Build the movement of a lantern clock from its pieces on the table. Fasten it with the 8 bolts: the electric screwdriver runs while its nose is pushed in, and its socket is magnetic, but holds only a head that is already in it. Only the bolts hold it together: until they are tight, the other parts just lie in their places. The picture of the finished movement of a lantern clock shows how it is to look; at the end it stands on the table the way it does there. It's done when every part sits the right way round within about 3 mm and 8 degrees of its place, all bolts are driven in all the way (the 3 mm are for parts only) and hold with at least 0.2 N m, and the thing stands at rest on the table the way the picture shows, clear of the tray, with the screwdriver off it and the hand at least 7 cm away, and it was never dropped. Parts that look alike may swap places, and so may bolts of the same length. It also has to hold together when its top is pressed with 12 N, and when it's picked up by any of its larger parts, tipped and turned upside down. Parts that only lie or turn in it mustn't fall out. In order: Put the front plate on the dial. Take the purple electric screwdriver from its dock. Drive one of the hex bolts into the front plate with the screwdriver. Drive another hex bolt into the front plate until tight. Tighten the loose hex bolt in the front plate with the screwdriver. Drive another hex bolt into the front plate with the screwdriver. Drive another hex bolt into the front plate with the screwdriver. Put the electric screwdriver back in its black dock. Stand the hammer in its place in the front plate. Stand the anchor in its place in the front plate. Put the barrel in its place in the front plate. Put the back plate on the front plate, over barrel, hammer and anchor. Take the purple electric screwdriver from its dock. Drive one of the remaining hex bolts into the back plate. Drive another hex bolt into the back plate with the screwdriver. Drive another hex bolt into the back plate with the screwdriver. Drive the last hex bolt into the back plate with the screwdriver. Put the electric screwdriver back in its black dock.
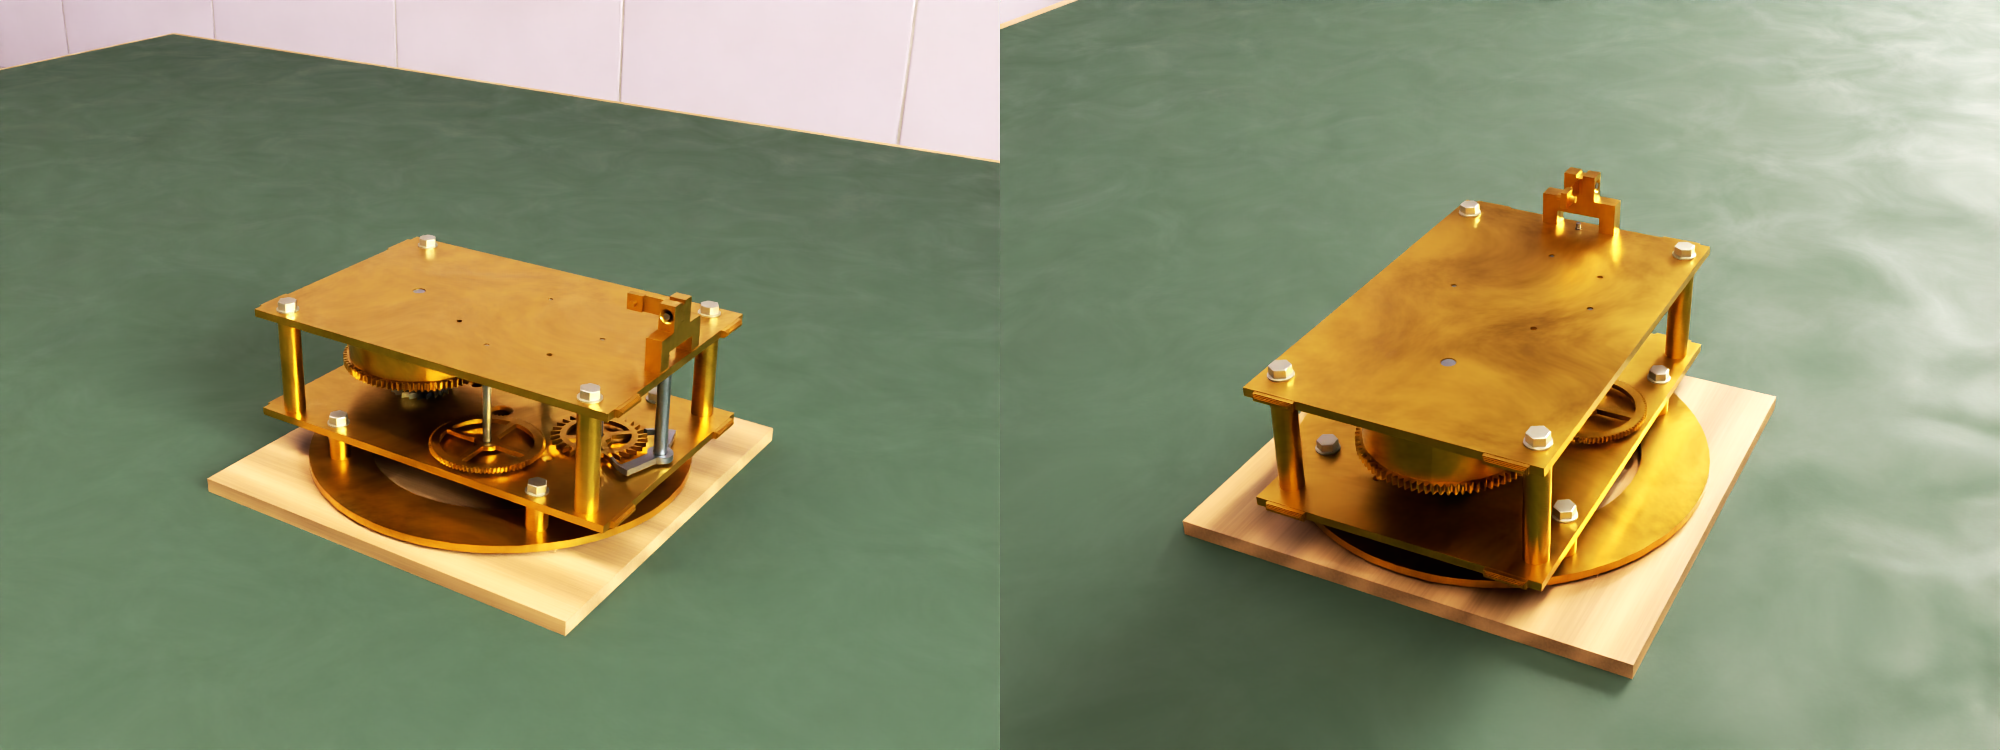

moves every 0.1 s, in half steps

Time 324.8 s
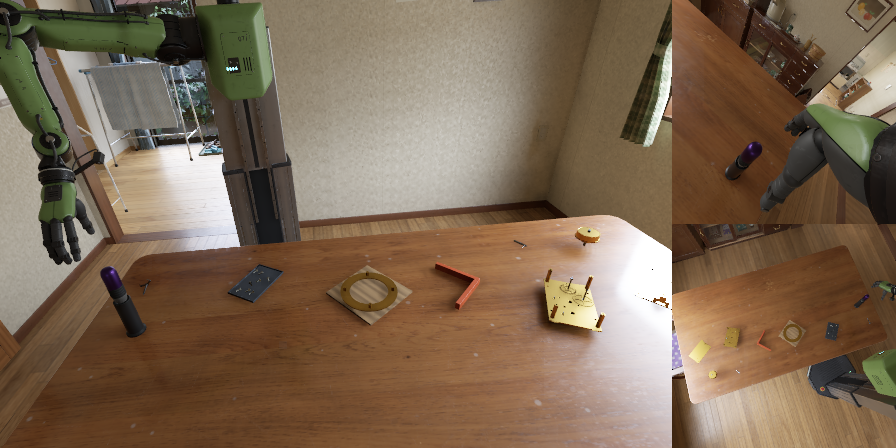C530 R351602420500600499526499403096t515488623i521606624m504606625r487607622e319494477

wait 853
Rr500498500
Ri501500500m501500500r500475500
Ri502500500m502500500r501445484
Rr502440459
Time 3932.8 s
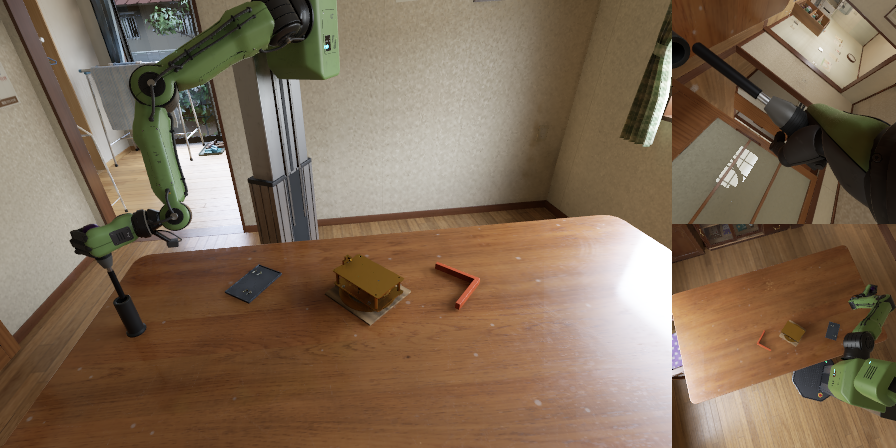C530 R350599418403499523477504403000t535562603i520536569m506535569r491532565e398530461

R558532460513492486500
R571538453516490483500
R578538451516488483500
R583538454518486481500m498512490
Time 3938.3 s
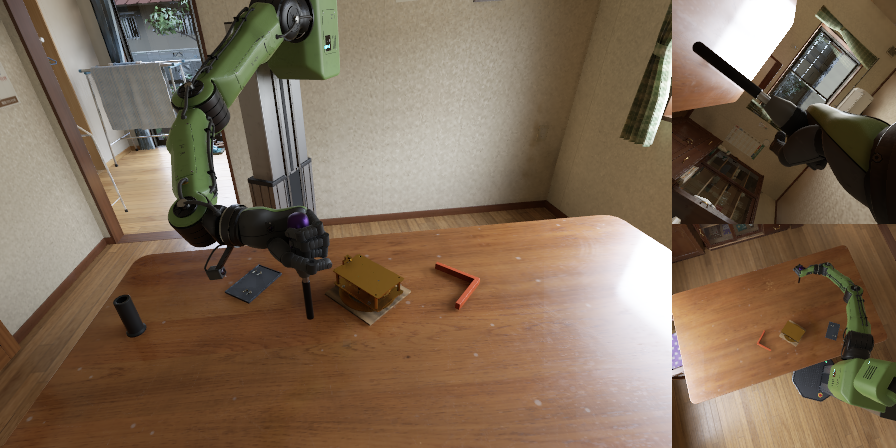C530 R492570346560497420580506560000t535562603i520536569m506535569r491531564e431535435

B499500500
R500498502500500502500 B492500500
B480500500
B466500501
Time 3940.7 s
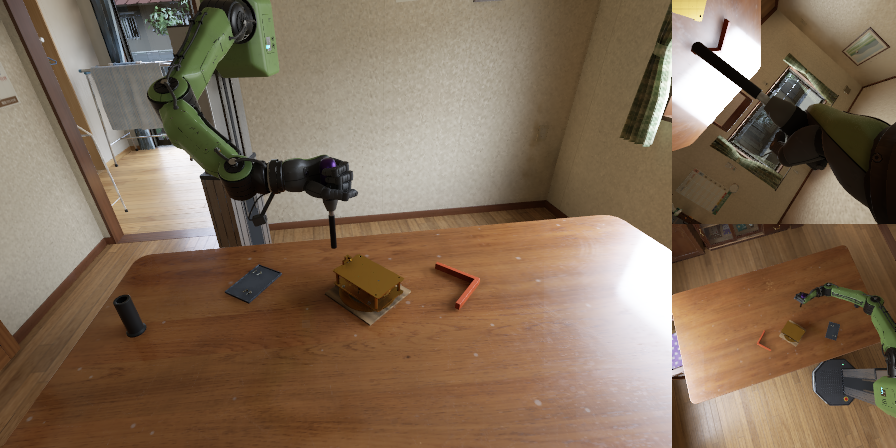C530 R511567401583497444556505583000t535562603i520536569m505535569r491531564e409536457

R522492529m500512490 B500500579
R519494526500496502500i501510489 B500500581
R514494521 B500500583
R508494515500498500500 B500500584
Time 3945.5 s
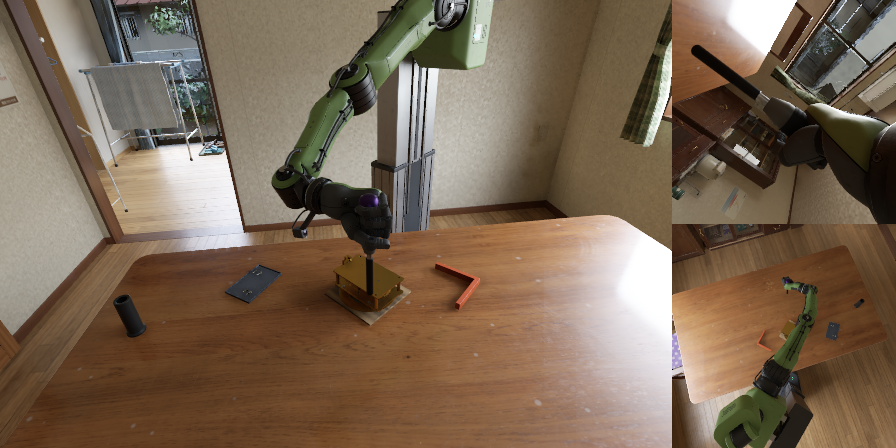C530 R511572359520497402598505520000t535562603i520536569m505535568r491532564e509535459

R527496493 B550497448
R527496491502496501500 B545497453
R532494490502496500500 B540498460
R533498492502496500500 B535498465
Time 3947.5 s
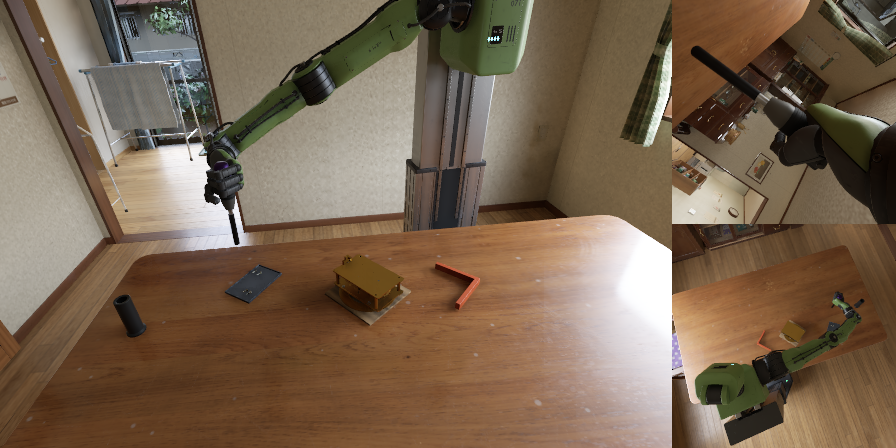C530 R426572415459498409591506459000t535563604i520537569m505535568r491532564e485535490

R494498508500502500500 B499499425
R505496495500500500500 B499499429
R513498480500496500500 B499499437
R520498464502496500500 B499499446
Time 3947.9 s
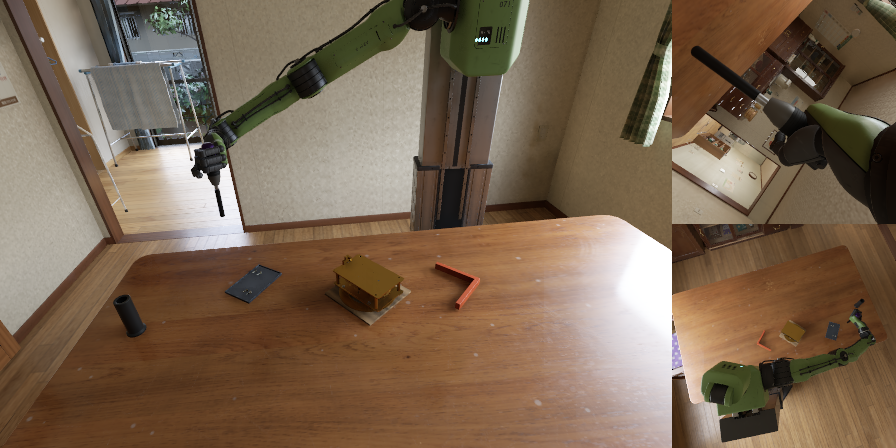C530 R408571450442497418582506442000t535563604i520537569m505535568r491532564e480535514

R522498451502494500500 B499499457
R530496441502492500500i501510489 B499499469
R536496433502492500500 B499499482
R541490427502492500500
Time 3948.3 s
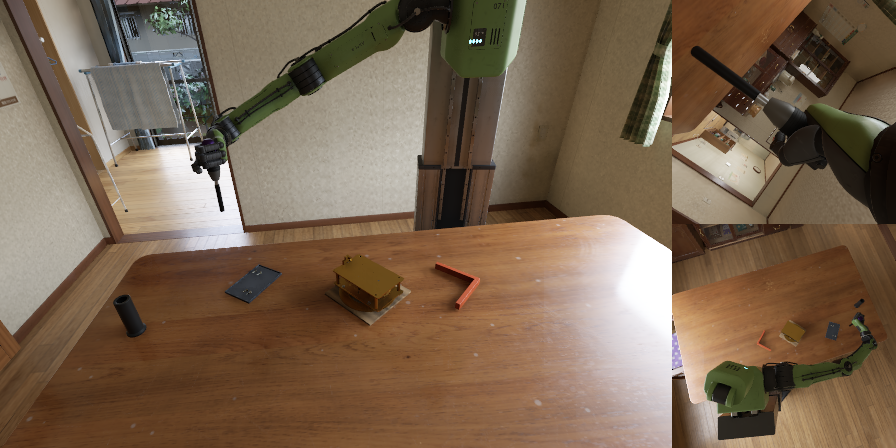C530 R408571452440497420580506440000t535563604i520537569m505535568r491532564e479536527

R543492433502494500500
R535492450502494500500
R522496474r499511488
R510498491
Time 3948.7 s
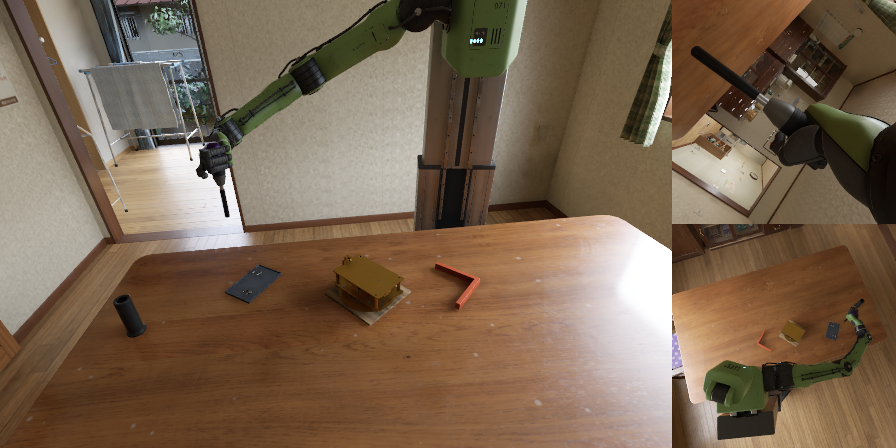C530 R414570443443498418582506443000t535563604i520537569m505535568r491532564e479536528

hold
R502498500
hold
hold
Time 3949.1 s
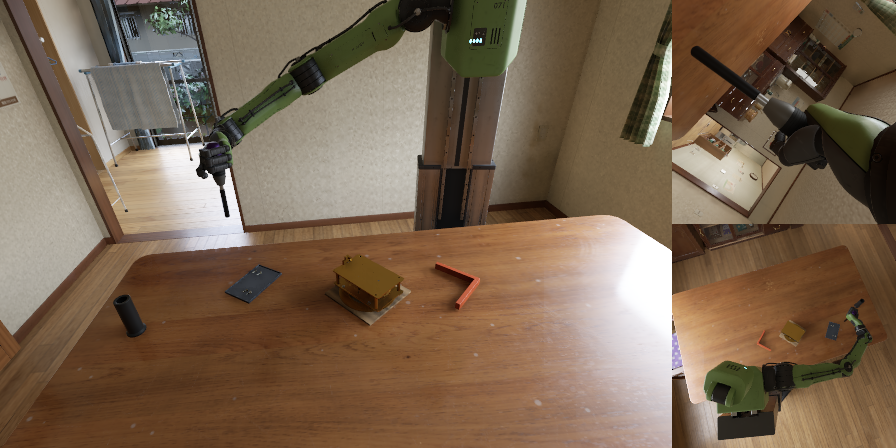C530 R414570443443498418582506443000t535563604i520537569m505535568r491532564e479535528

hold
B500500500
hold
hold
hold
hold
hold
hold
hold
hold
hold
Rr499511487
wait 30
R504496499
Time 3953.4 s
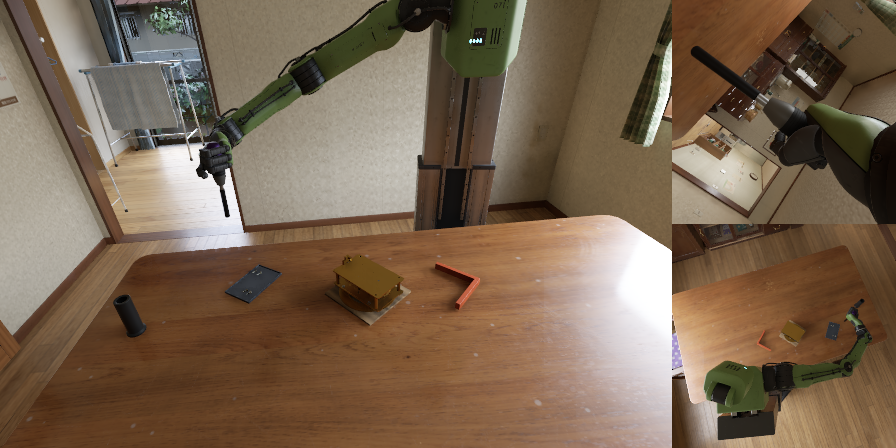C530 R414570443443498418582506443000t535563604i520537569m505535568r491532564e479535528

R505492497500498502500
R510486491500494502500m500511490
R514480484502492500500
R514478484501492498500
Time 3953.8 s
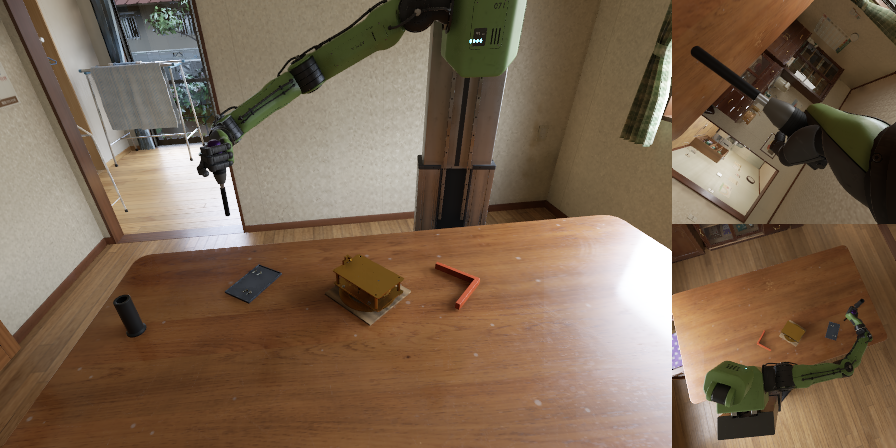C530 R416568441446497416584507446000t535563604i520537569m506535568r491532564e478534529

R511482487
R507490494m500512491
hold
hold
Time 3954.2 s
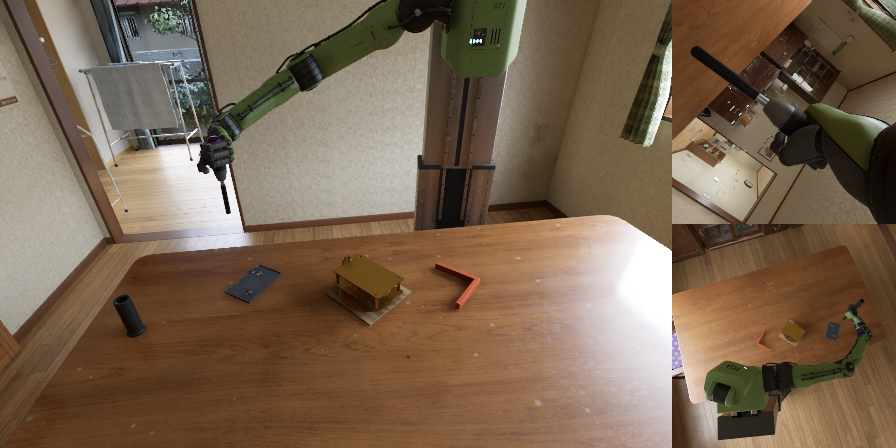C530 R417566439448497415585507448000t535563604i520537569m506535568r491532564e478533529

hold
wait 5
R502502500
R502514500
R502528500e500530500
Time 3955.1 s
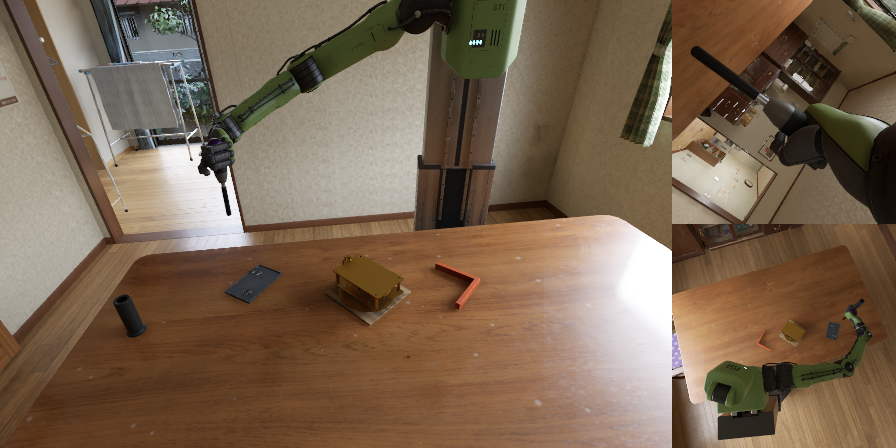C530 R417568439448497415585507448000t535563604i520537569m506535568r491532564e478534529

R502542500e498546500
R500552500e498554500
R500560500e498564500
R500564500e498568500
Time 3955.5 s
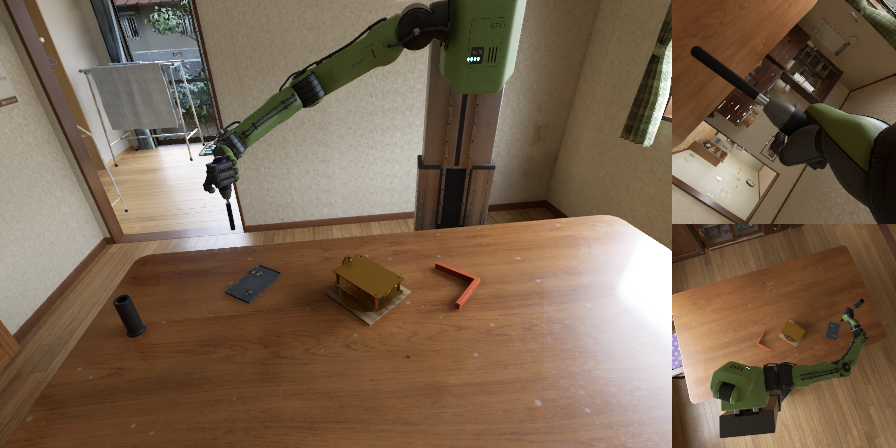C530 R418580439447497415584506447000t535563604i520537569m506535568r491532564e479545529

R500564498m499512491e496570499
R500560498e492570500
R498552499e490564501
R495542497e488554501
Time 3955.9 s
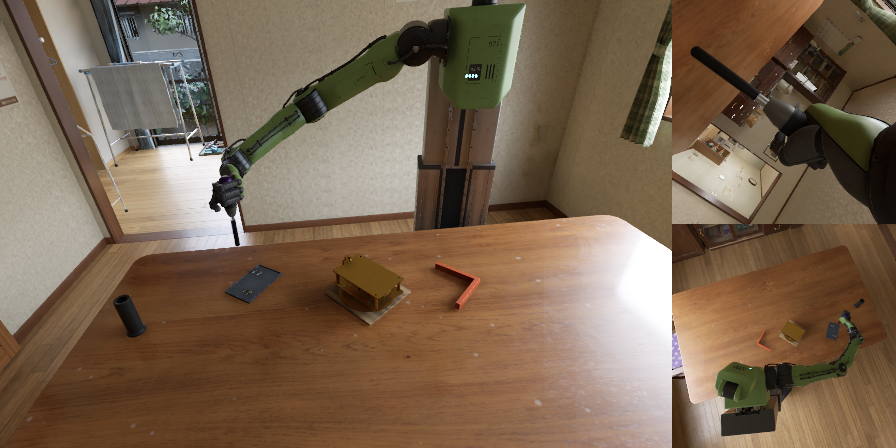C530 R418592439446497416584506445000t535563604i520537569m505535568r491532564e479556529

R495528497e488540501
Rm500512491e490524501
hold
R502496500
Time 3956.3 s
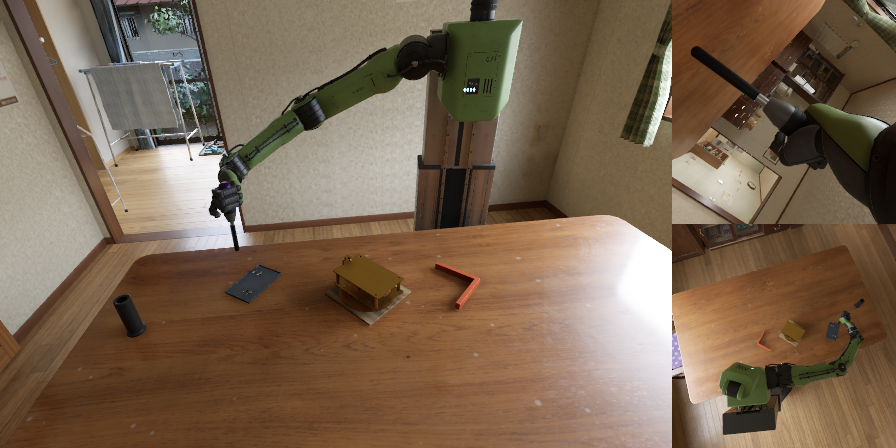C530 R417594439448497415585507448000t535563604i520537569m505535568r491532564e478562529

hold
hold
hold
hold
hold
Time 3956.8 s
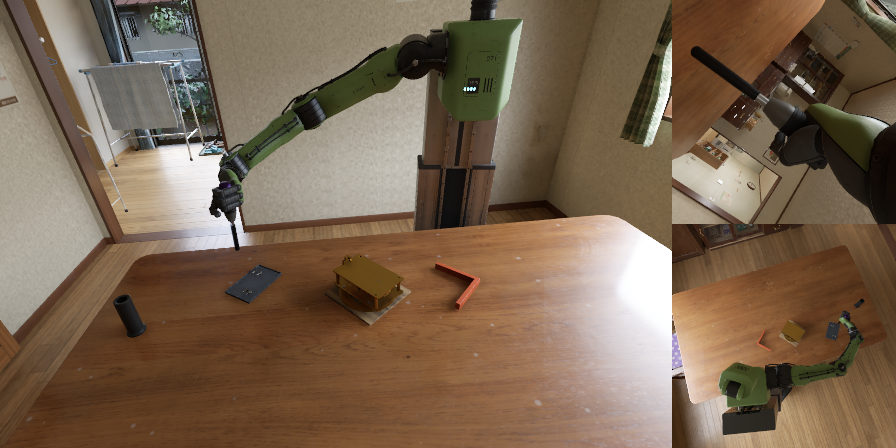C530 R417594439448497415585507448000t535563604i520537569m505535568r491532564e478561529

hold
R502500501m500512491
R502510500
R502524500e500526500
R500540500e498542500
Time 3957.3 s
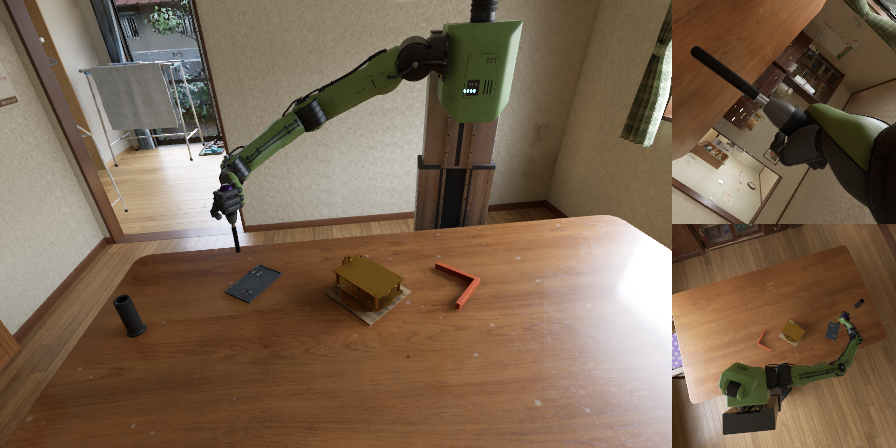C530 R418597439448497415585507448000t535563604i520537569m505535568r491532564e478564529

R500550500e498554500
R500558500e498562500
R500562500e498568500
R500564500e496572499
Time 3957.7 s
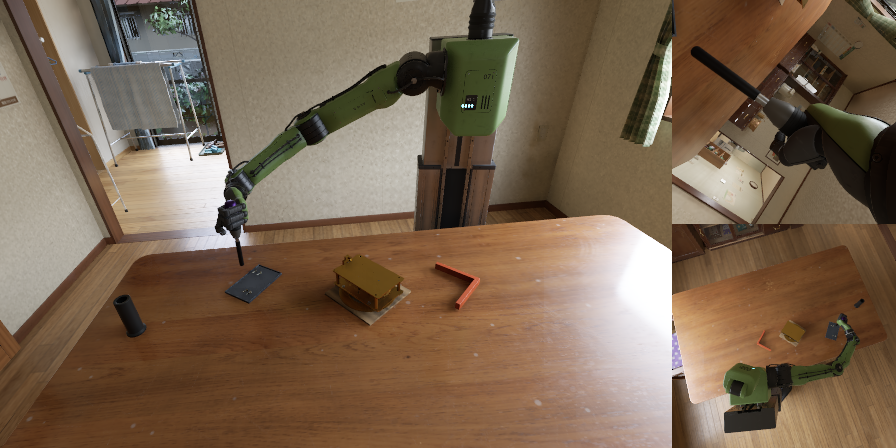C530 R418609439447497416584506446000t535563604i520537569m505535568r491532564e479575529

R498562499e494572500
R497556497e490568501
R497546497e488558501
R497532497e488546501
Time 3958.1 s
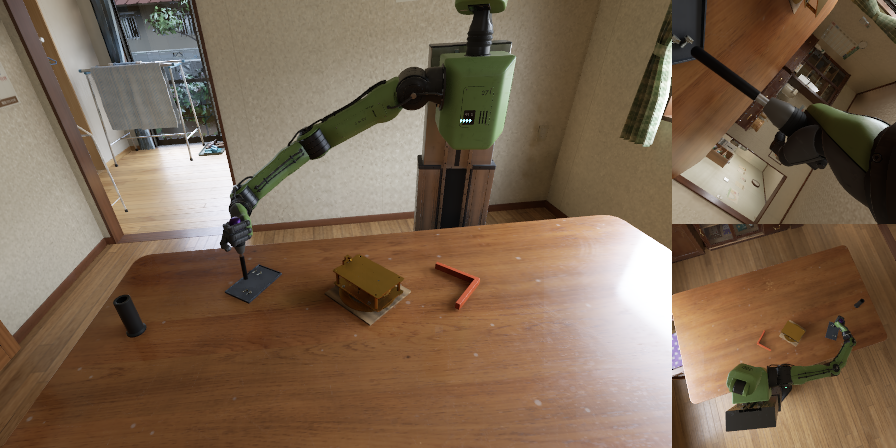C530 R418621439445497416584506445000t535563604i520537569m505535568r491532564e479587529

R495516497e488530501
R498504499
hold
hold
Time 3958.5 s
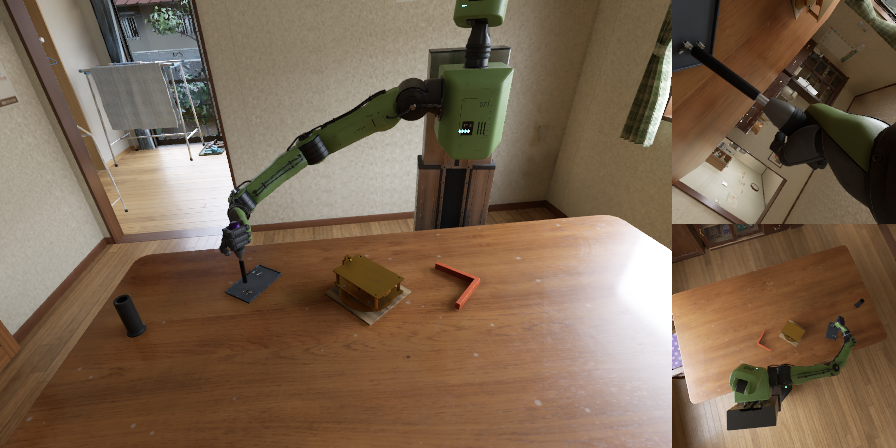C530 R417623439447497415585507447000t535563604i520537569m505535568r491532564e478590529

hold
hold
hold
hold
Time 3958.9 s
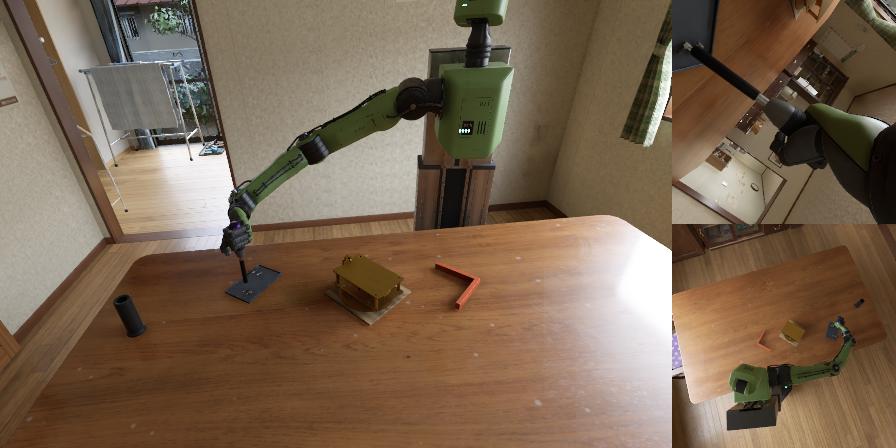C530 R417623439447497415585507447000t535563604i520537569m505535568r491532564e478590529

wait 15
Rm501512491
hold
hold
Rm500512491
hold
hold
Rr498511487
Rm499512491
hold
hold
hold
Rr499511487
hold
hold
hold
hold
hold
Rm500512491
hold
hold
Rr500511487
hold
hold
hold
hold
Rr499511487
hold
hold
hold
hold
hold
hold
hold
hold
Rr498511487
hold
hold
hold
hold
hold
Rr499511487
hold
Ri501510488
hold
hold
hold
hold
hold
hold
hold
hold
Rr500511487
hold
hold
Ri501510489
hold
Rr499511487
hold
hold
hold
hold
hold
hold
hold
hold
Rr498511487
hold
hold
hold
Ri502510489
hold
Rm501512491r499511487
hold
hold
Rm500512491
hold
hold
Ri501510489
Rm499512491
hold
hold
hold
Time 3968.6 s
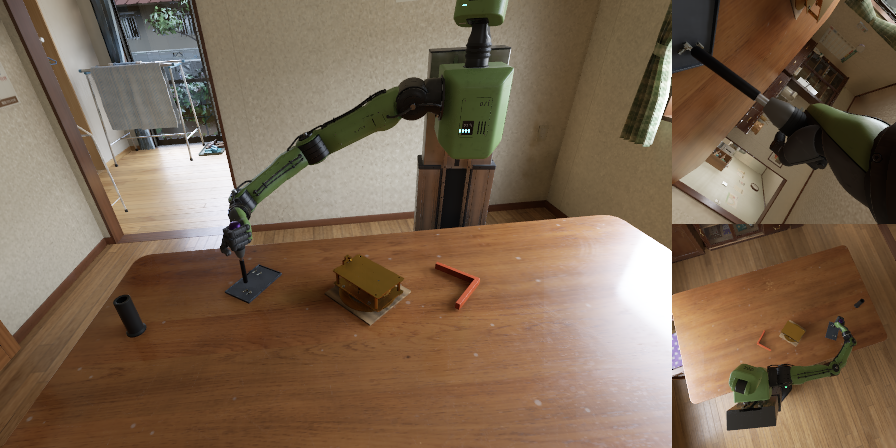C530 R417623439447497415585507447000t535563604i520537569m505535568r491532564e478590529

Rr499511487
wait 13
Rr500511487
hold
Rm500512491
hold
Ri501510488
Rr499511487
hold
hold
hold
hold
hold
hold
Rr498511487
hold
hold
hold
R501502496501500498500
R504508491503502497500
R509514485505506497500
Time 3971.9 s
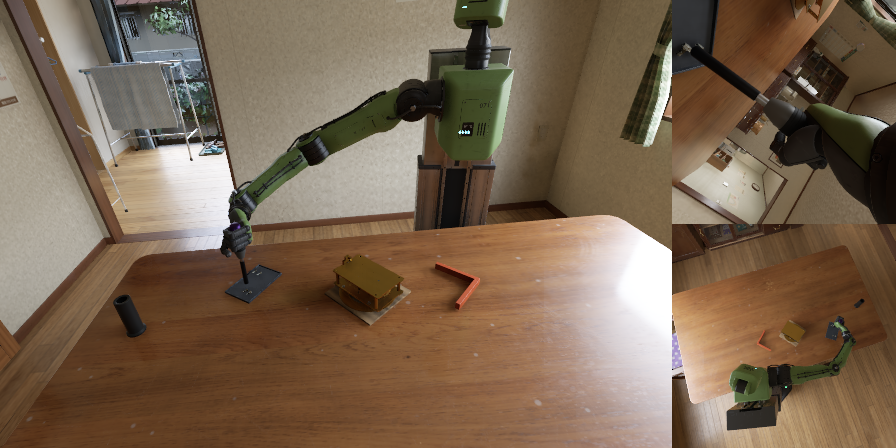C530 R418624438447499415585506447000t535563604i520537569m505535568r491532564e478591529

R511518485507506496500
R510520491505506497500
R501518498501506498500i501510489
R498512500500506500500r499511487
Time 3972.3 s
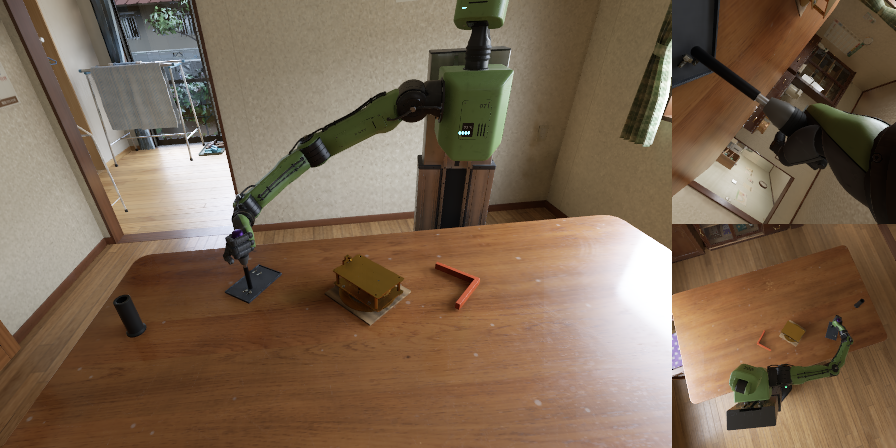C530 R419628436443502418582506444000t535563604i520537569m505535568r491532563e479593529

R499510502502506500500
R496502501
R492498500502504500500
R487498499500506500500
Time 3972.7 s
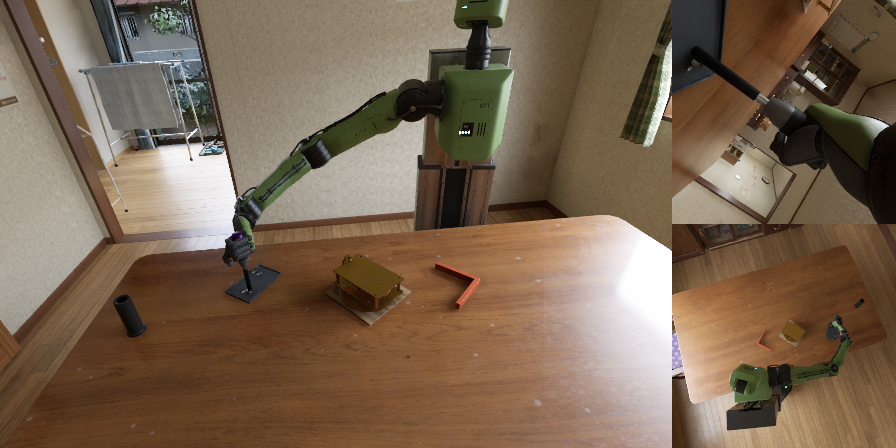C530 R418630437441502420580506441000t535563604i520537569m505535568r491532564e479594529

R487496499500508500500
R489498499501508498500
R491498498502506500500
R489500499500506500500r500511487
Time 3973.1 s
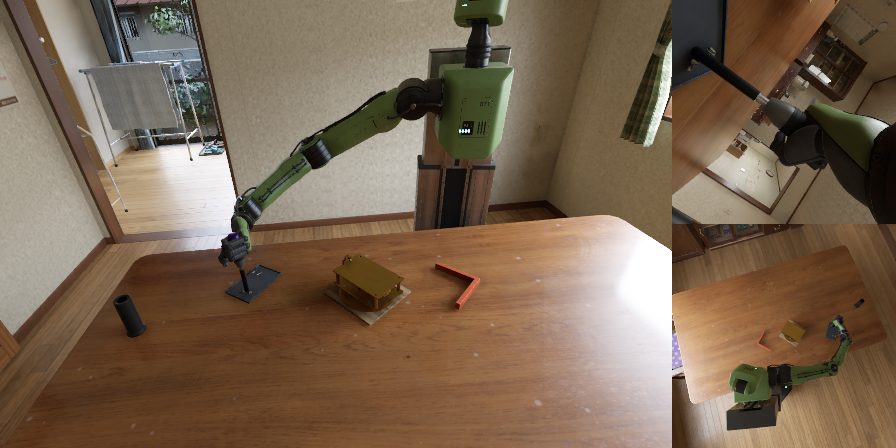C530 R415630436437502423577506437000t535563604i520537569m505535568r491532564e480594528

R487498497500506500500
R489498497501508498500
R491498496502508500500
R491498496500508500500
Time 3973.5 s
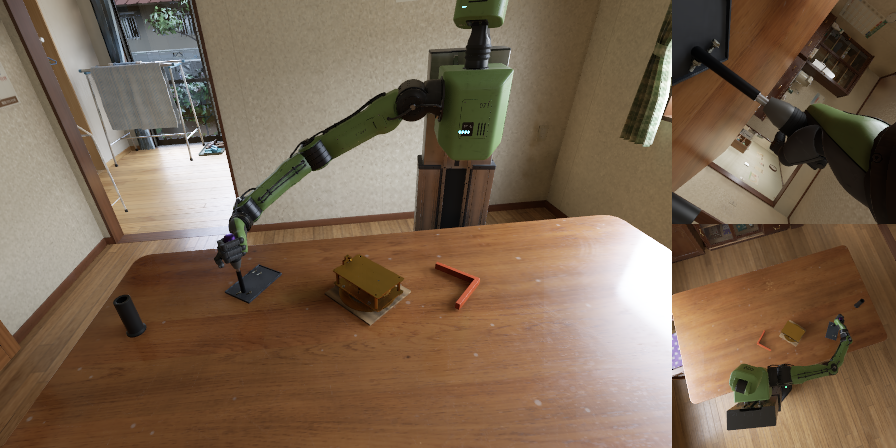C530 R412630436433502426574506433000t535563604i520537569m505535568r491532564e480595527

R491498496500506500500
R491498498502506500500
R491498498502506500500
R490496501500506500500r499511487
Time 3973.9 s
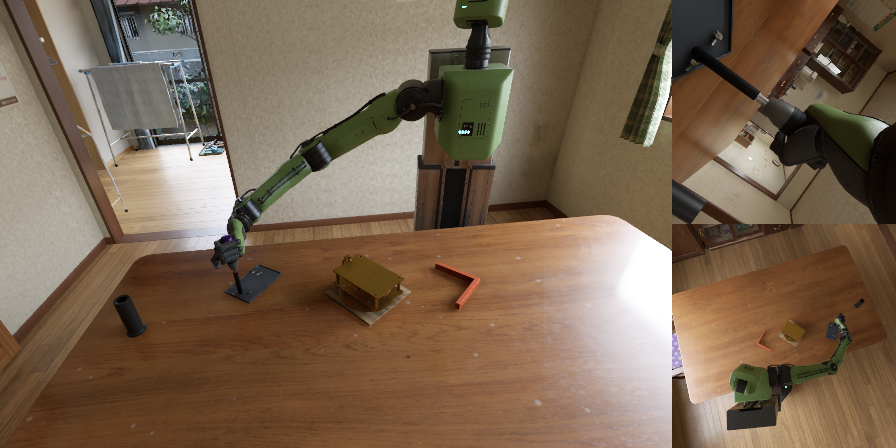C530 R410630435430502429571507430000t535563604i520537569m506535568r491532564e480595526

R490496501500506498500
R496494499500502498500
R502490500502498500500
R502482500502496500500
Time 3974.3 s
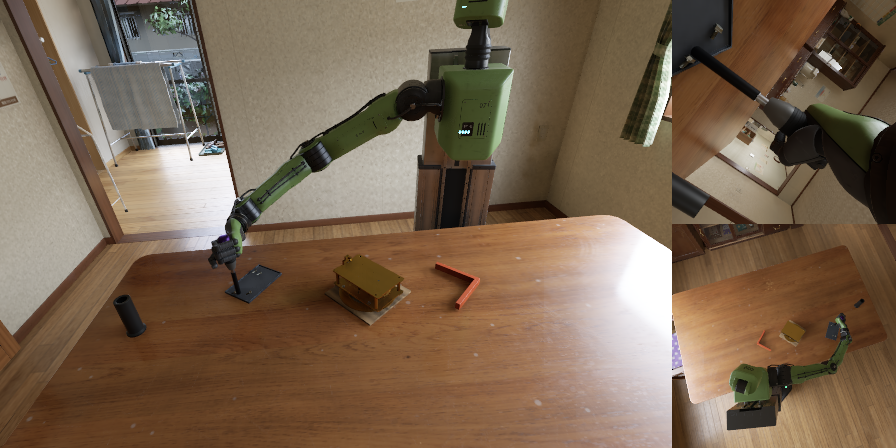C530 R408629435428502430570506429000t535563604i520537569m505535568r491532564e480595526

R498478500r498511487
R488478503500500500500
R481480505500504500500
R483486504500506500500
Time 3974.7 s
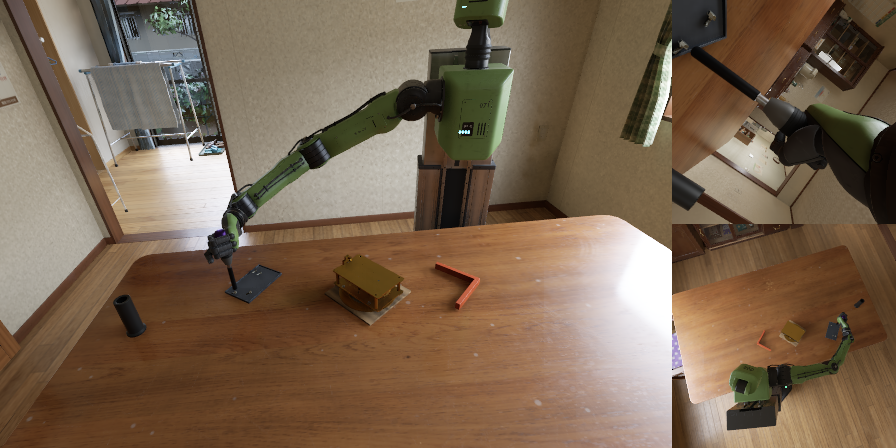C530 R406625436428502430570506429000t535563604i520537569m505535568r490532564e479593526

R490492502
hold
R500496500
hold
hold
hold
Rr499511488
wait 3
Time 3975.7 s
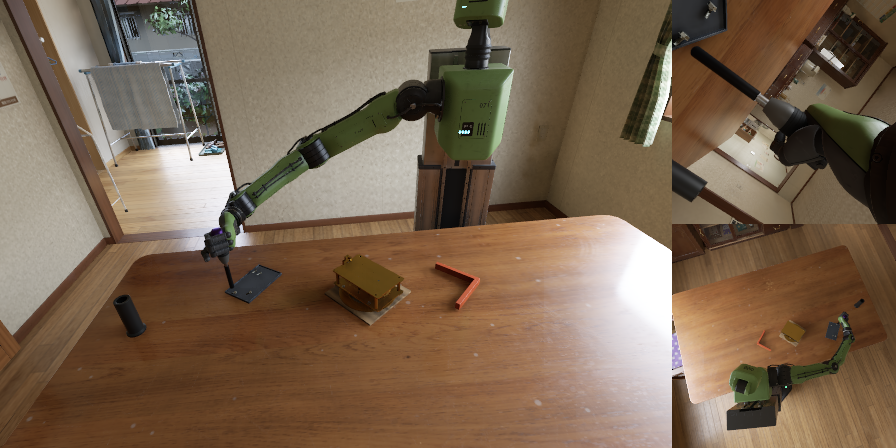C530 R405624436427501431569506427000t535563604i520537569m505535568r491532564e478592526

hold
hold
hold
hold
Rr500511487
hold
hold
Ri502510488
Rr499511487
hold
hold
hold
hold
hold
hold
Rr498511487
hold
Ri501510489
hold
hold
hold
Rr499511487
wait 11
Rm500511490
hold
hold
hold
hold
Rm500512491
hold
Ri501510488
hold
hold
hold
Rr500511487
hold
hold
hold
Rm499512491r499511487
hold
hold
hold
hold
hold
Rm500512491
Ri501510489r498511487
hold
hold
hold
hold
hold
hold
hold
Rr499511488
hold
hold
hold
hold
hold
hold
Rr500511487
hold
hold
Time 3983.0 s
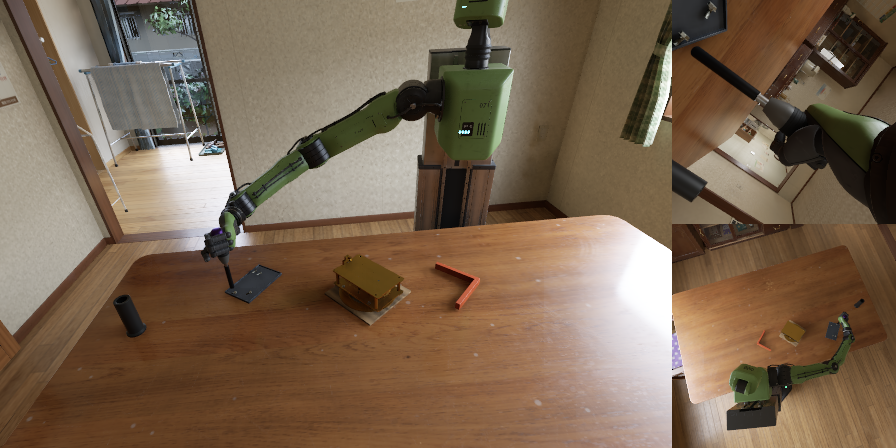C530 R405624436427501431569506427000t535563604i520537569m505535568r491532563e478592526

Rm500512491
hold
hold
Rr499511487
hold
hold
hold
hold
hold
Rr498511487
hold
hold
hold
hold
hold
hold
hold
hold
Ri502510489r499511487
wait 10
Ri501510488
hold
Rr500511487
hold
hold
hold
hold
Rr499511487
hold
hold
hold
hold
Rr498511487
hold
hold
hold
R503500503501498498500
R508504508501494498500
R512508515500492500500
R512512522500490500500
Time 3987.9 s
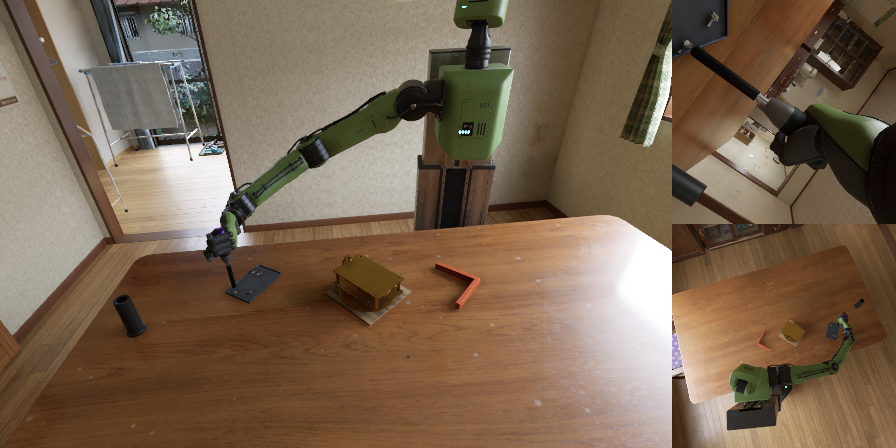C530 R406625437430502429571506430000t535563604i520537569m505535568r491532563e479592526

R510516516
R504516507500500500500
R502512500500504500500r499511487
R501506498i501510489
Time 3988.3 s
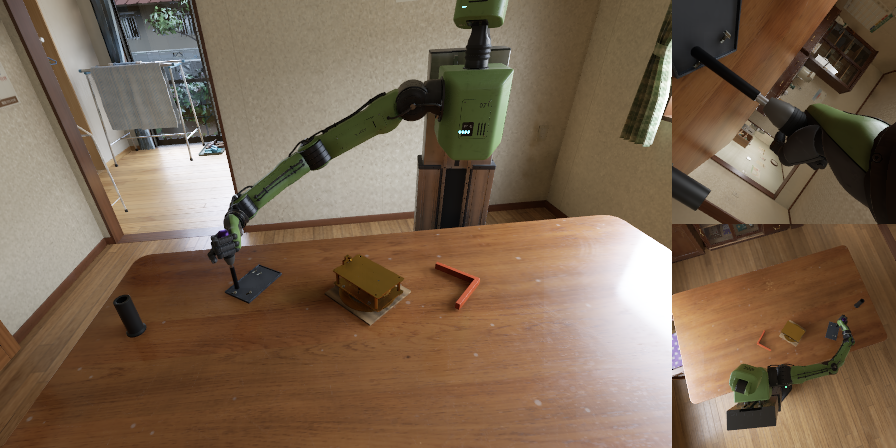C530 R407629440431501428572506431000t535563604i520537569m505535568r491532563e479594526

R503504497
R503500495
R502498493502502500500
R500498494
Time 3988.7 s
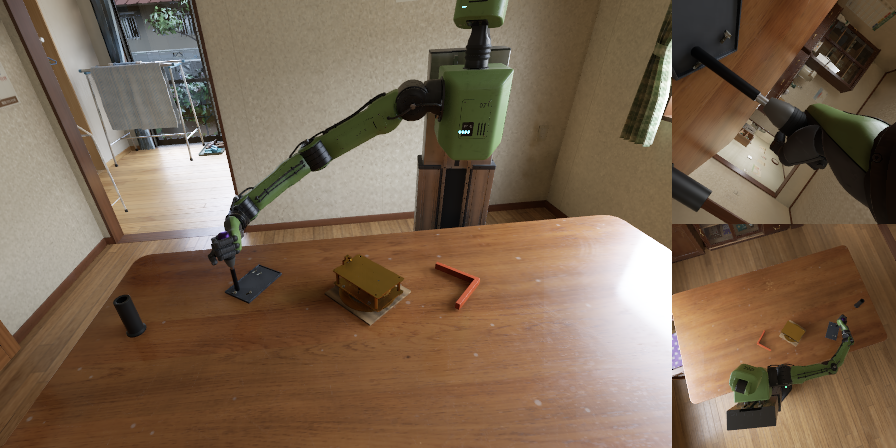C530 R407629439430501429571506430000t535563604i520537569m505535568r491532563e480595526

R501498496
R501496498
R502488500500496498500
R502480500
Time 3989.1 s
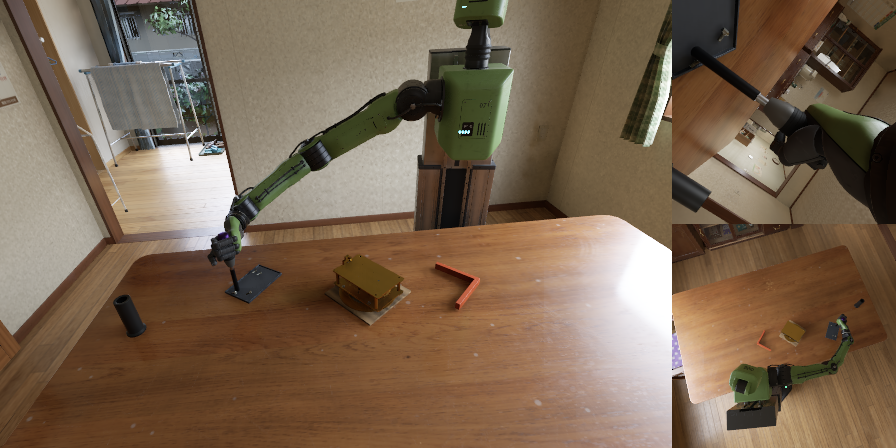C530 R407629438430501429571506430000t535563604i520537569m505535568r491532563e480594526

R499476494
R493476487502504500500r500511487
R493480487500506500500
R493486489500504500500
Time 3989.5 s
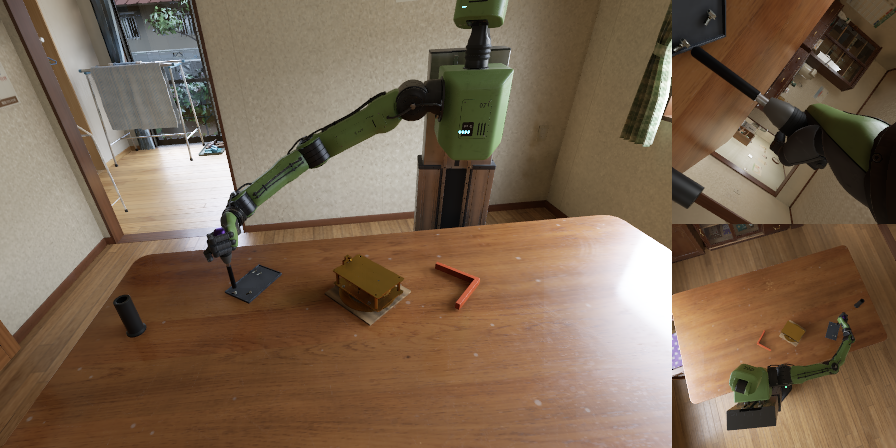C530 R406624436429501429570506429000t535563604i520537569m505535568r491532564e479592526

hold
hold
hold
Rr499511487
hold
hold
hold
hold
Rr498511487
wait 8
Rr499511487
hold
hold
hold
hold
Ri501510488
hold
hold
hold
hold
hold
Rr500511487
hold
hold
hold
hold
hold
Rr499511487
hold
hold
hold
hold
hold
Rr498511487
hold
hold
Ri502510489
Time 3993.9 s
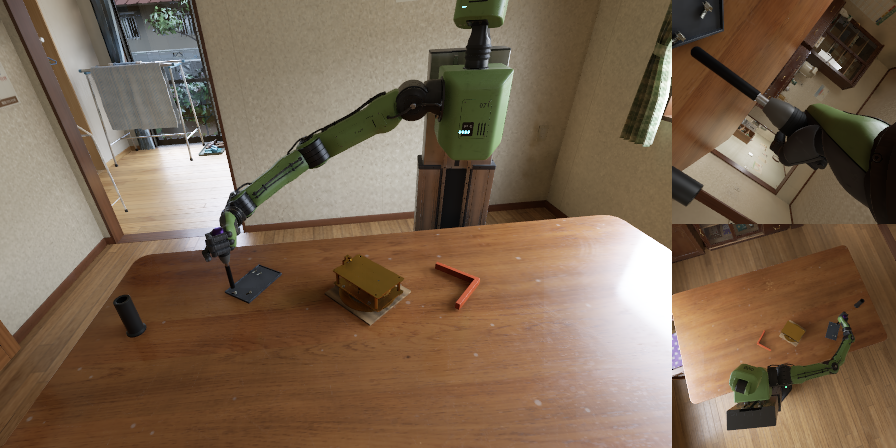C530 R406624435428501430570506429000t535563604i520537569m505535568r491532563e478592526

hold
hold
hold
hold
hold
Rr499511487
hold
hold
hold
hold
Ri501510488
hold
hold
hold
hold
hold
hold
Rr500511487
hold
hold
hold
hold
hold
Rr499511487
hold
hold
hold
hold
Rr498511488
hold
hold
hold
hold
hold
hold
Ri501510489
Rr499511487
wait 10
R503500503
R506504507502498500500
R509512512502494500500
